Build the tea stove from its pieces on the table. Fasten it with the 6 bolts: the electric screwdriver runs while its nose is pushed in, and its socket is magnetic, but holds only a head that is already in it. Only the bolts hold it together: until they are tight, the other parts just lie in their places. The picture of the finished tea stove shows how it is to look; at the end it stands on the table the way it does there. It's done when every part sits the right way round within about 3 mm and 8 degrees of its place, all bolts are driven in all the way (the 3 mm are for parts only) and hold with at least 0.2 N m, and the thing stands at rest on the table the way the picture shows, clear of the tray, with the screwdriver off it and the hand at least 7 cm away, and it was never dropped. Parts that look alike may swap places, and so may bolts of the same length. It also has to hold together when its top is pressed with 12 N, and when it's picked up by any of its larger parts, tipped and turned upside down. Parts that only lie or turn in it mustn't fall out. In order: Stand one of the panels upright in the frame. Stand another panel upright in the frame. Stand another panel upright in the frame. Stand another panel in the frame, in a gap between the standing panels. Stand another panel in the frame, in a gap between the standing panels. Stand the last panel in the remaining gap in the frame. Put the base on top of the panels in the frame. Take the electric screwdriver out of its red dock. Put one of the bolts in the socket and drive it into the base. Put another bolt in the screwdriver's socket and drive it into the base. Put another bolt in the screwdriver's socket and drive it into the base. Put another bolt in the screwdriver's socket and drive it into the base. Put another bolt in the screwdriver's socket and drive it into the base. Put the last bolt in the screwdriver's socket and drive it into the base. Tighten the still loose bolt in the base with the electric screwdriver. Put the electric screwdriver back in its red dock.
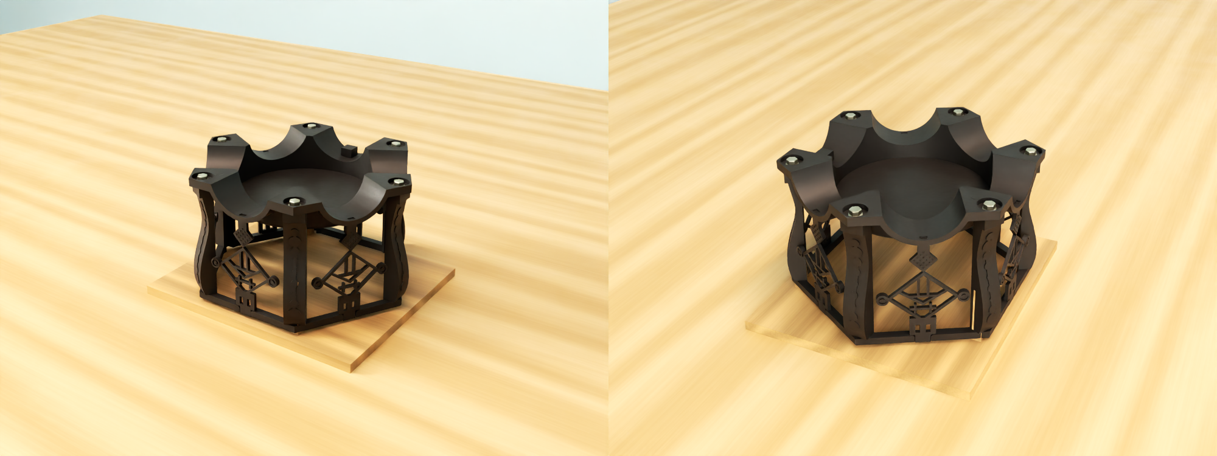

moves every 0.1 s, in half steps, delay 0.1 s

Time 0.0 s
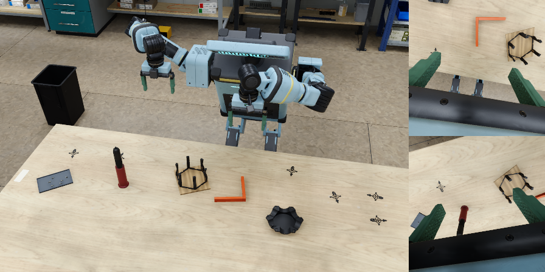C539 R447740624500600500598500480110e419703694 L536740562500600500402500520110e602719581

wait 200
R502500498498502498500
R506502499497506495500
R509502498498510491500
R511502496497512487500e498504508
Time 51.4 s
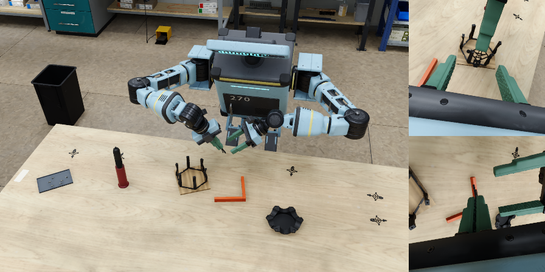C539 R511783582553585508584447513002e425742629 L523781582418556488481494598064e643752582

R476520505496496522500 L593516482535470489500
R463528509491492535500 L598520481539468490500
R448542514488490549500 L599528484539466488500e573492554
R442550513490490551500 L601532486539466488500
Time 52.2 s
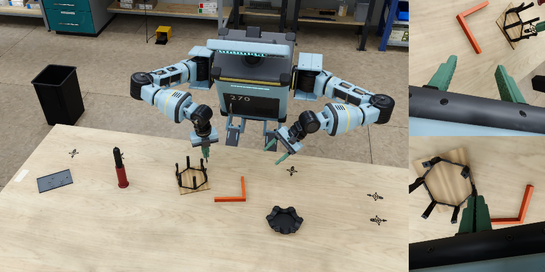C539 R495800586504600501596496526002e428735627 L565791575435576489436454561062e673750603

R494524501 L606528483531460486500
R498514500 L605528487529458486500
L600526490528456485500
R500500500 L598524489528456485500
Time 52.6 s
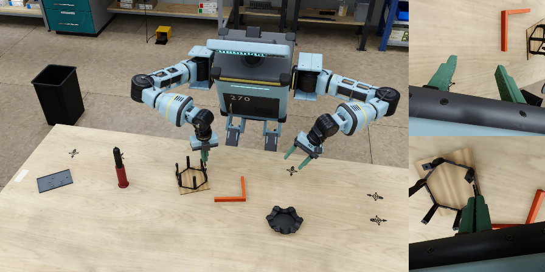C539 R494805586500600500596500527002e429737625 L585796572445583490419450531062e682750616

L597524485527456487500
L597526483525456487500
L599526484526456485500
L599526486526456485500
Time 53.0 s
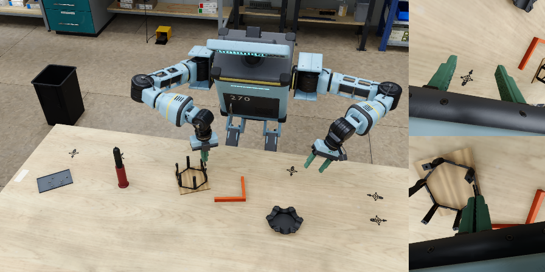C539 R494805586500600500596500527002e429737625 L609803569459591491410458488062e687749625

L599526486521454486500
L599524484517452485500
L600520482515452485500
L600522482514452482500
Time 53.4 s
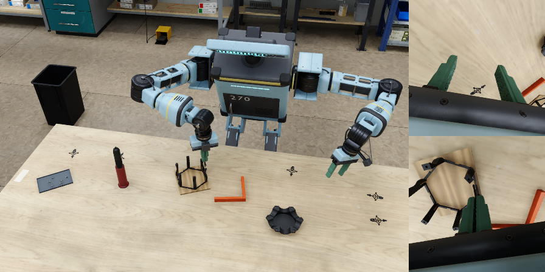C539 R494805586500600500596500527002e429737625 L631808565472596494418472451062e690749631

L600526482512450482500
L600526482509450484500
L599524484509452484500
L597524483509452484500
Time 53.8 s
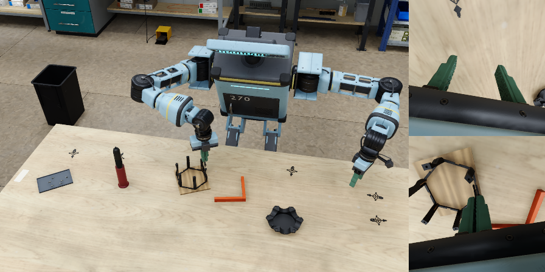C539 R494805586500600500596500527002e429737625 L653813561486599495440487421062e691749634

L590526482509454484500
L573530482509462487500
L551534488506474491500
L527530495503486495500
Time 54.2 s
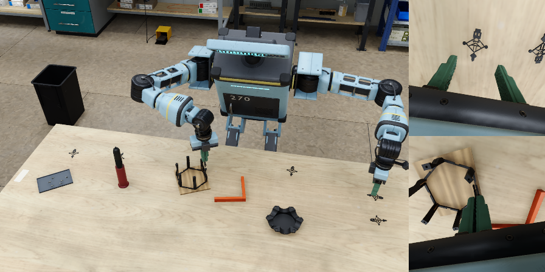C539 R494805586500600500596500527002e429737625 L671819557497600500467499406062e690750631

L511520498501494496500
L500510500
L498504500
hold
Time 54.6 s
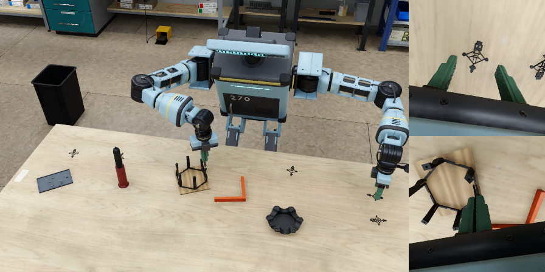C539 R494805586500600500596500527002e429737625 L673823556499600500471500404062e689751630

hold
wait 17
R500502500500500502500
R500504500
R500512500
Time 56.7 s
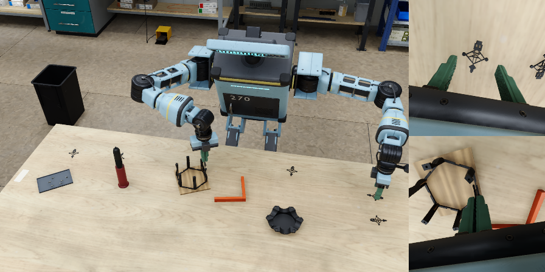C539 R494805586500600500596500527002e429737625 L673823556500600500471500404062e689751630

R498526500
R498538502
R499546504498500500500
R497542504
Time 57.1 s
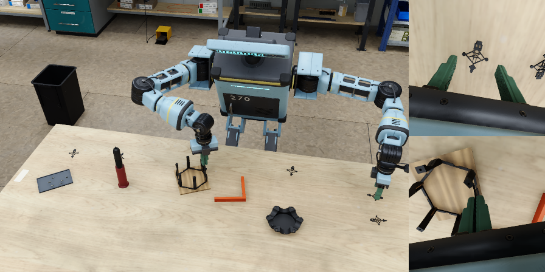C539 R494811586500600500596500527002e429740625 L673823556500600500471500404062e689751630

R498528502
R498514500
hold
hold
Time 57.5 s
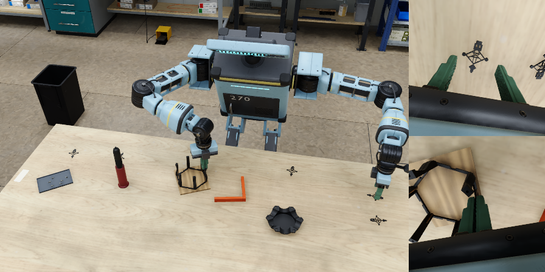C539 R493817586500600499596500526002e429744625 L673823556499600500471500404062e689751630

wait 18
R500500500
R500500498
R500502498
R501502496
R501502496
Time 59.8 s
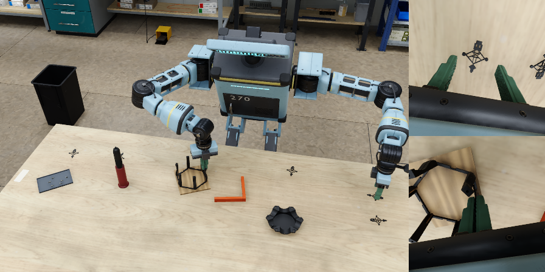C539 R493817586499600499596501527002e429744624 L673823556500600500471500404062e689751630

R500502498
R502504498
R502504498
hold
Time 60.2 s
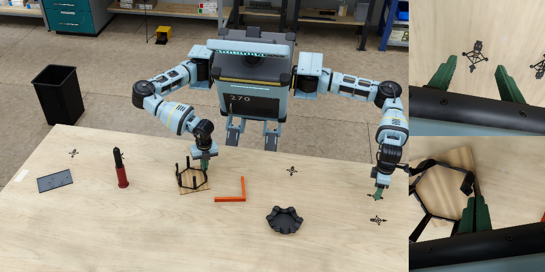C539 R494818586500600499596501527002e429744624 L673823556500600500471500404062e689751630

R500502498
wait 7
R502500498
R502498500
R502494500
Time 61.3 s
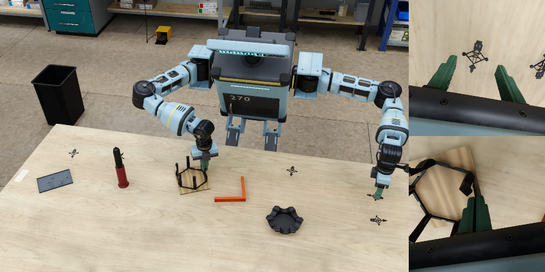C539 R494818586499600500596501526002e430744624 L673823556500600500471500404062e689751630

R500492502
R499496504
R499498504
hold
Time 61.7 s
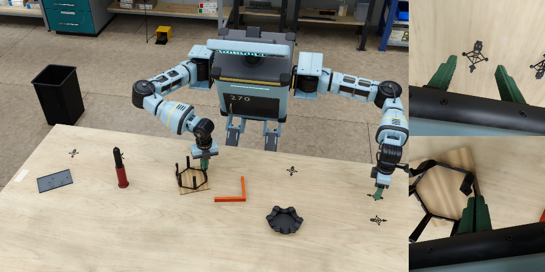C539 R494817586500600499596501527002e429744624 L673823556500600500471500404062e689751630

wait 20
R498500500
hold
hold
hold
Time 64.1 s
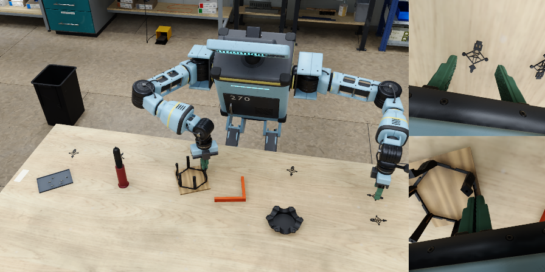C539 R494817586500600499596501527002e429744624 L673823556500600500471500404062e689751630

R500502500
R500504498
R502504498
R502504498
R498504498e500494500
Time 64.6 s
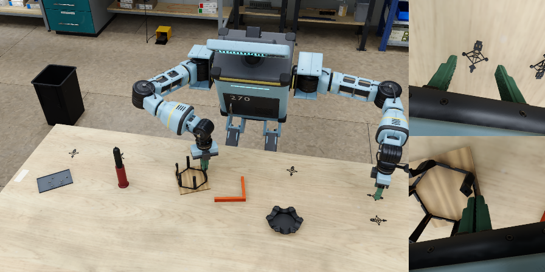C539 R494817586500600499596501527002e429744624 L673823556500600500471500404062e689751630

hold
R498502498
hold
hold
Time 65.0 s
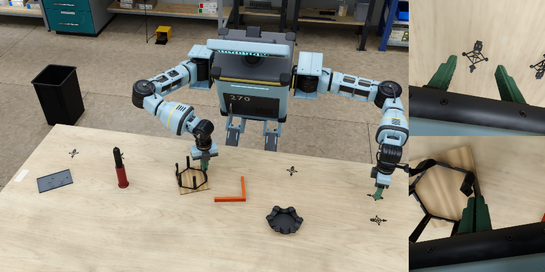C539 R494818586500600499596500527002e430744624 L673823556500600500471500404062e689751630

R500500500500500500500
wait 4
R500500500500498500500
R500502500500496500500
R498504500500494500500
R498504500500494500500
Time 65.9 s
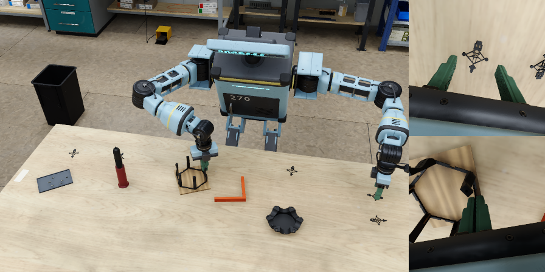C539 R494818586500600499596500529002e430744624 L673823556500600500471500404062e689751630

R498504500500496500500
R498504500
R498504500
R498504498
hold
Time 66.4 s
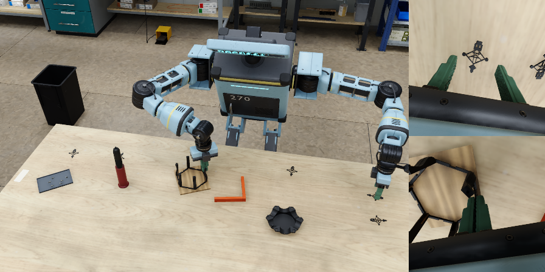C539 R494819586500600500595500531002e429744624 L673823556499600500471500404062e689751630

R498504498500500502514
R498504498500500502513
R500502500
hold
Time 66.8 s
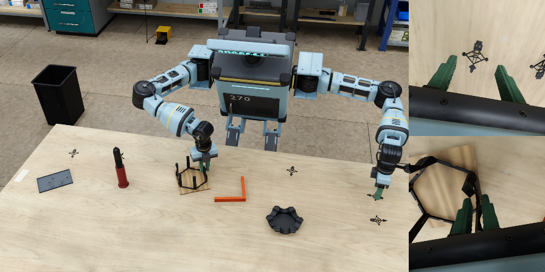C539 R493820585500600500595500531015e430744624 L673823556500600500471500404062e689751630

hold
hold
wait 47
R500498500 L502502500
R500492500 L502506500
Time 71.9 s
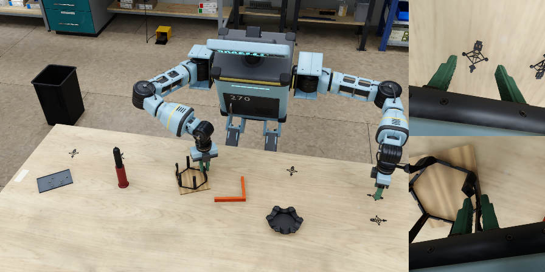C539 R493819585500600500595500531015e430744624 L673823556500600500471500404062e689751630

R500480498 L504512503500502500500
R498464498 L504522503
R498452500 L504528503500502500500
R498448502 L501524504
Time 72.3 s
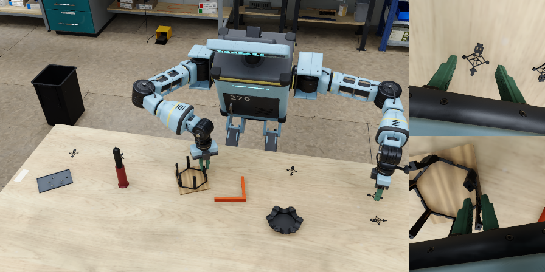C539 R493815585500600500595500531015e429742624 L674826557499600500470500405062e689752630

R500454502 L500518502
R502468502e499478504 L498512502
R502482500 L498506500
R500492500
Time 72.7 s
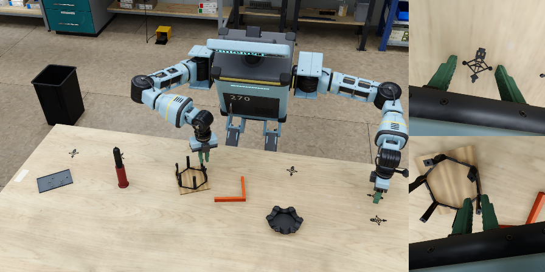C539 R493805585500600500595500531015e429738626 L674830557500600500469500405062e689752629

R500500500
hold
L500502500500502500482
hold
hold
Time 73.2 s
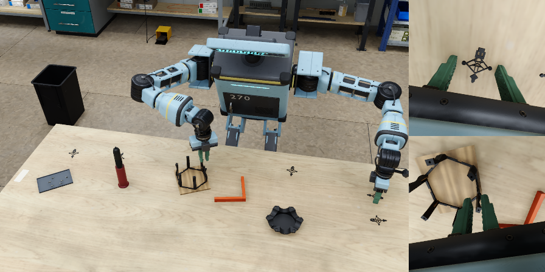C539 R493804585500600500595500531015e429737625 L674830557500600500469500405063e689752629

hold
hold
hold
L500502500500500500495
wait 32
R500500500500500498505
R504496499498504498500 L500494500
R508490500497512495500 L500486500
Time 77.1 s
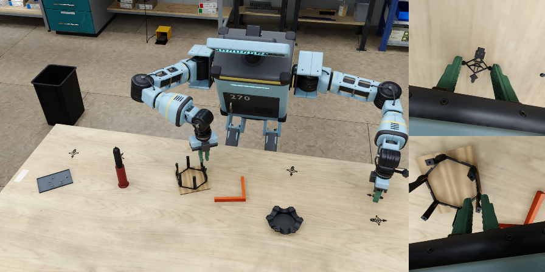C539 R493804585500600500595500531019e429737626 L674830557500600500469500405047e689752629

R518480500494524491500 L487472502502502502500
R526470501491534486500 L471464502503502507500
R535462501487544483500 L445462507506504509500
R538460502488550481500 L422468511510508512500
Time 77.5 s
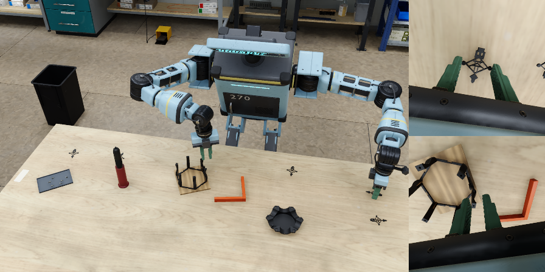C539 R497800585506600495599495515020e428736627 L671825557497600501468500405047e689751630

R537458499488550477500e494482511 L407470514511510515500
R535458499489550475500 L398472518513510517500
R535456499491550474500 L396474518512510519500
R536458501493550472500 L398480518512510519500
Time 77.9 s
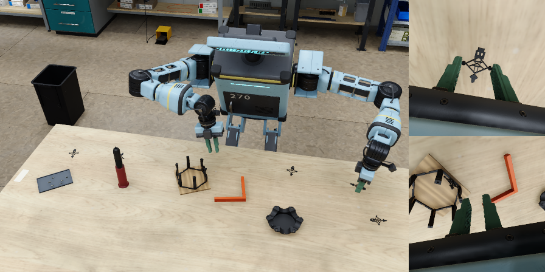C539 R504792585516597482597481483020e426732629 L655819560489599508462503407047e687750626

R538454502496550471500 L397478514511510517500
R540454502496548471500e501484504 L394478511511512517500
R536456501495544473500 L394476509511512517500e475510454
R533462501497538475500 L396472511512510519500
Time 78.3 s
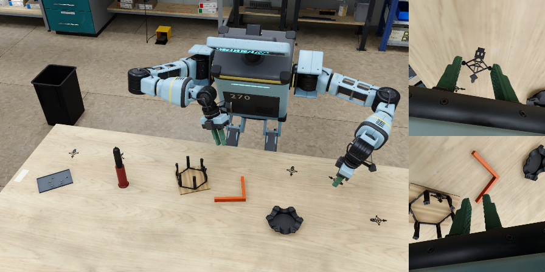C539 R514781585528590468574458447020e426730630 L629813564476595520453506412047e683754618

R523470499496528481500 L396468511511508518500
R512490500498516487500 L395476515513510517500
R506492499499508494500 L395472515511510517500
L393472515511510518500e457508450
